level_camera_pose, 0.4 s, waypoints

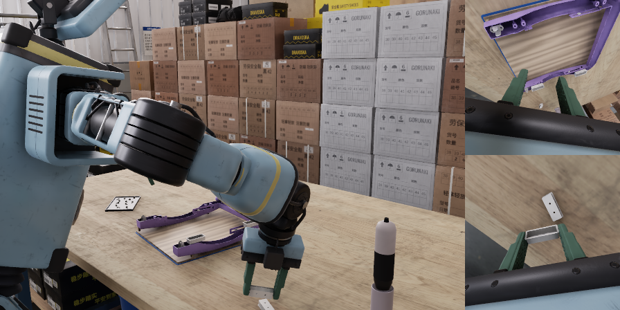R 48 450 799, -20 97 13, 98 20 4, 49. L -220 343 1267, 43 87 -22, 89 -38 24, 46. Base. Camera 514, 0 22 98, 100 2 0
R512613450480597513598520504049 L445586567543587478589462524046 B500500500

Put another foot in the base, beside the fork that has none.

R499608470465592519591529531045 L448587546540590483587457477046
